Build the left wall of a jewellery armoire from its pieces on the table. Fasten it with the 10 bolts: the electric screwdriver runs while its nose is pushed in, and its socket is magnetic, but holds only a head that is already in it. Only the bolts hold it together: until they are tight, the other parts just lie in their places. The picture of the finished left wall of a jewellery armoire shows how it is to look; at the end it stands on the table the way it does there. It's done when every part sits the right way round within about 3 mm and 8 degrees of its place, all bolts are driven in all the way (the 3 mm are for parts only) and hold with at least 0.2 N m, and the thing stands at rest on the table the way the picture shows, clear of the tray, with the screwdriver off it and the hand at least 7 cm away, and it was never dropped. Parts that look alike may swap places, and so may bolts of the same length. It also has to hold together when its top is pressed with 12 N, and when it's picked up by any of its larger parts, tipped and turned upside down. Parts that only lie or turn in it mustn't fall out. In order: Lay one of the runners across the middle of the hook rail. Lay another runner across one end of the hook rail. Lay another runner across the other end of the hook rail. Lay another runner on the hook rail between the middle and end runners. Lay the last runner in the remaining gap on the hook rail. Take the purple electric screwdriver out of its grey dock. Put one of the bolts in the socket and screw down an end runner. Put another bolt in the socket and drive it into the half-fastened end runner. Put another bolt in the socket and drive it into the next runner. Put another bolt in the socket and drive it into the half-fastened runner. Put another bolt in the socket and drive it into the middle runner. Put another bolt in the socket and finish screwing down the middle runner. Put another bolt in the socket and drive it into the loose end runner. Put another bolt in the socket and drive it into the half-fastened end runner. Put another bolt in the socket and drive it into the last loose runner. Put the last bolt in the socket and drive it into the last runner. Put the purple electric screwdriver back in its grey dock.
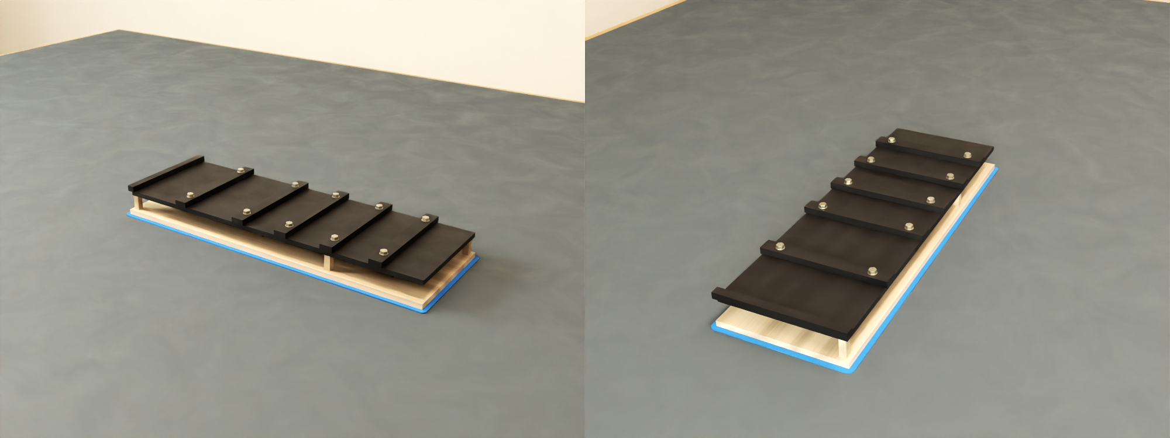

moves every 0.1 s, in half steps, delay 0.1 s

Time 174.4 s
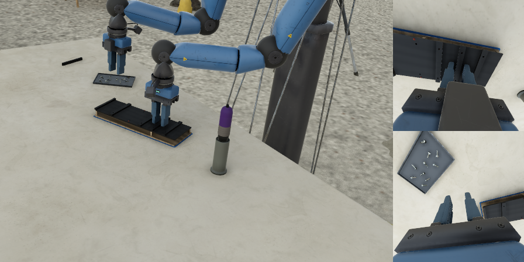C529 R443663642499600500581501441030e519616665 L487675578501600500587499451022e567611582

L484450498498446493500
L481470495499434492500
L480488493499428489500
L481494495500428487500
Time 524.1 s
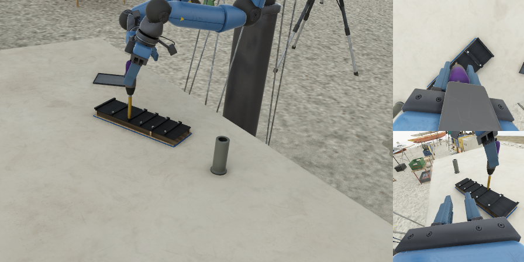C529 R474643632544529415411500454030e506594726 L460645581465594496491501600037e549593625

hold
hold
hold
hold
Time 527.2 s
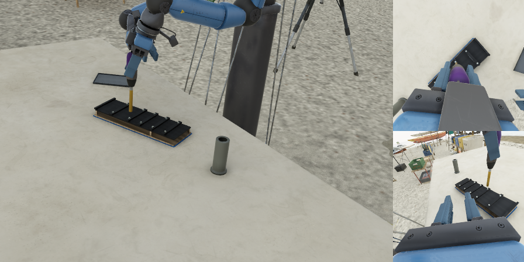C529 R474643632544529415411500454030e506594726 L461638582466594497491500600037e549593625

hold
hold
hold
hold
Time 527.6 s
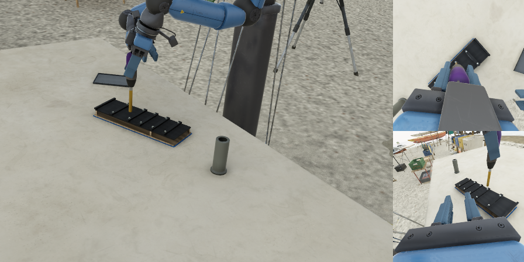C529 R474644632544529415411500454030e506594726 L461638582466594497491500600037e549593625

hold
hold
hold
L500498500
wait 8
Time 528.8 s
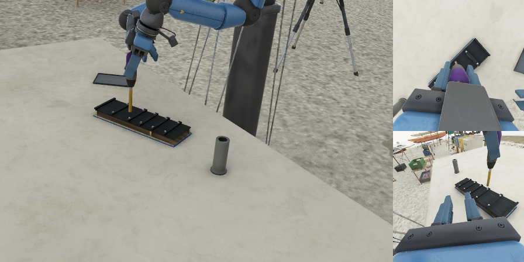C529 R474644632544529415411500454030e506594726 L461638582466594497491500600037e549593625

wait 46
L506496495
L522492482500496500500
L541486466500494500500
L562480452500492500500
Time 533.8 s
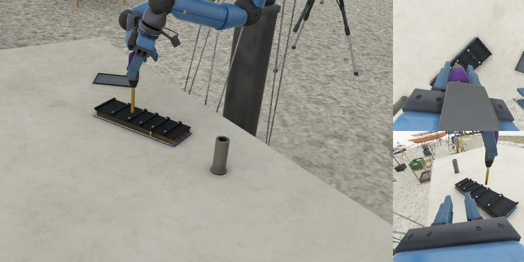C529 R474644632544529415411500454030e506594726 L464637579466594496489500599037e550593625

L577476443500488500500
L582478440498488499500
L583478438498488499500
L583476435500488500500
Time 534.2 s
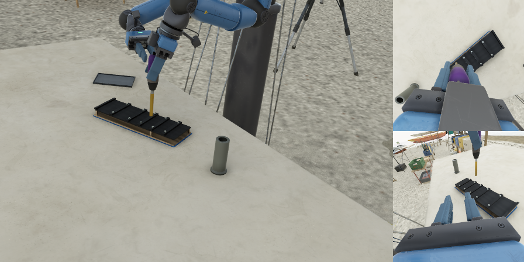C529 R474644632544529415411500454030e506594726 L481633566466594493482500598037e555594626

L583474432500488500500
L583474432498486499500
L581476434498486499500
L580478436500488497500
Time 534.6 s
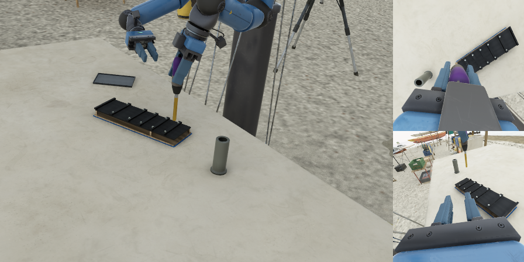C529 R474644632544529415411500454030e506594726 L499628552467594490472500596037e557594624

L582480437501488498500
L583482438500490500500
L582484440498492499500
L573490445498494499500
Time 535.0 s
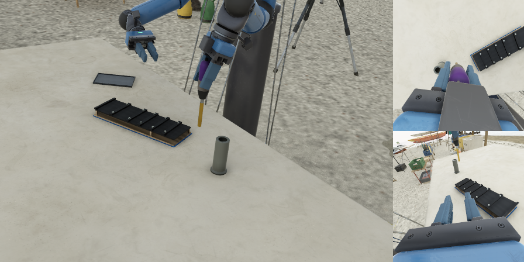C529 R474644632544529415411500454030e506594726 L517624538468594488464500593037e558594619

L562494452
L551498461500498500500
L538498471
L518498486
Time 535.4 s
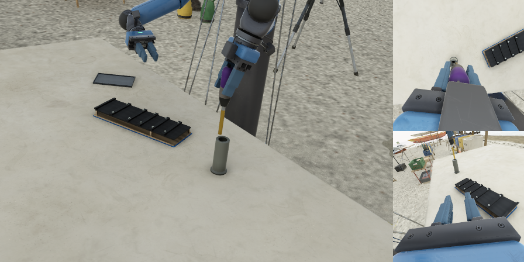C529 R474644632544529415411500454030e506594726 L529623528468594487462500593037e560592612

hold
hold
hold
hold
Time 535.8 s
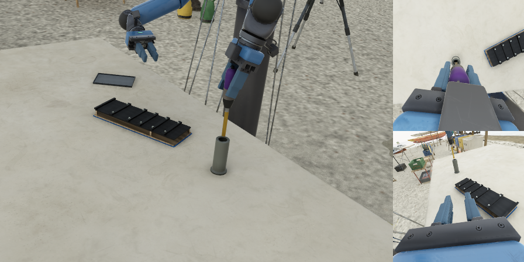C529 R474644632544529415411500454030e506594726 L531623527468594487462500593037e560592611

hold
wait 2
L502498501
L499512502
L499530502
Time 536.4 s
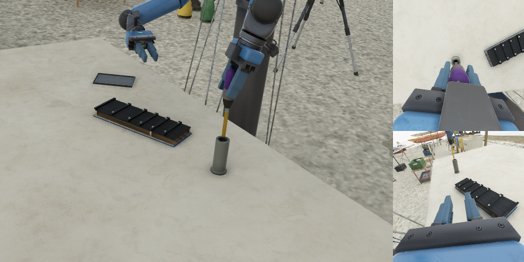C529 R474644632544529415411500454030e506594726 L531624527468594487462500593037e560592611

L499548502
L500562497
L501566498
L503562502
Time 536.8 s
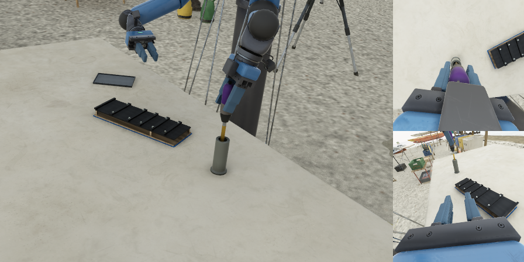C529 R474644632544529415411500454030e506594726 L530636527468594487462500593037e560592613

L503550502
L502536501
L500524503
L500520503
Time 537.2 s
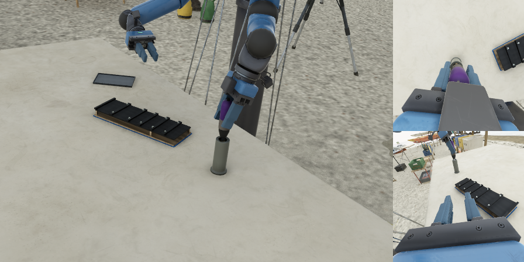C529 R474644632544529415411500454030e506594726 L531646527468594487462500593037e560593614

L499518502
L500516500
L499512502
hold
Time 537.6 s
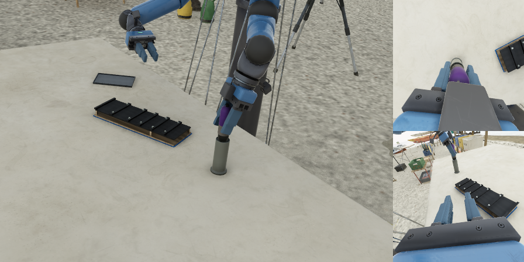C529 R474644632544529415411500454030e506594726 L531650527468594486462501593037e560593614

L499504504
hold
hold
L499506504503500500533
hold
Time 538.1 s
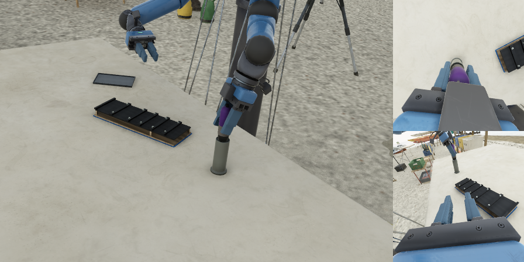C529 R474644632544529415411500454030e506594726 L531650527468594486462501593037e560593614

hold
hold
hold
hold
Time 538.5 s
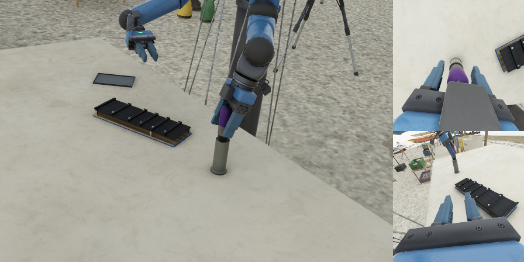C529 R474644632544529415411500454030e506594726 L530651527468594487462500593070e560593614

hold
hold
L506492502
L517478508
L532464514
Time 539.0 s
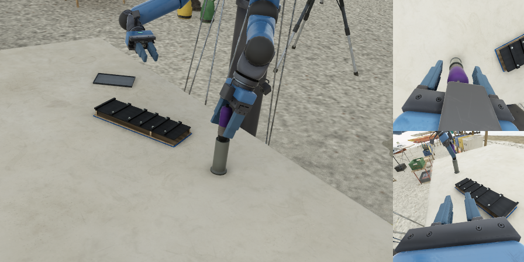C529 R474644632544529415411500454030e506594726 L531650528468594487462500593070e560593614

L550452521
L560448524
L560448524
L551458522
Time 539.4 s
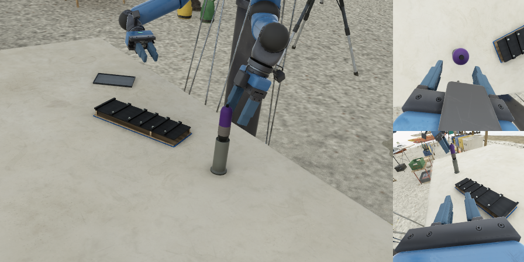C529 R474644632544529415411500454030e506594726 L541641532468594487462500593070e562594619

L539470515
L523482510
L509492505
hold
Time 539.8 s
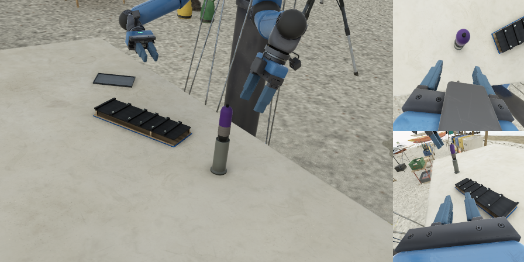C529 R474644632544529415411500454030e506594726 L550634535468594487462500593070e564594621

hold
hold
hold
hold
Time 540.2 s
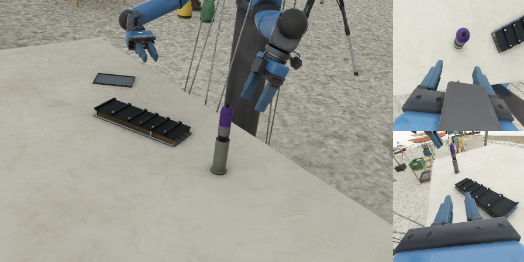C529 R474644632544529415411500454030e506594726 L550633535468594487462500593070e564594621

hold
hold
hold
hold
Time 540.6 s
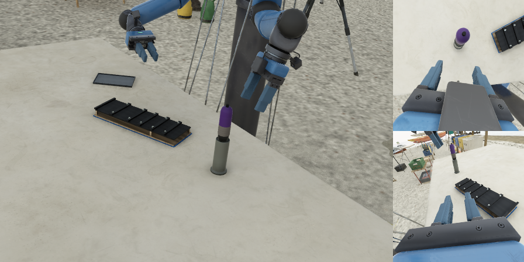C529 R474644632544529415411500454030e506594726 L550634535468594487462500593070e564594621

done
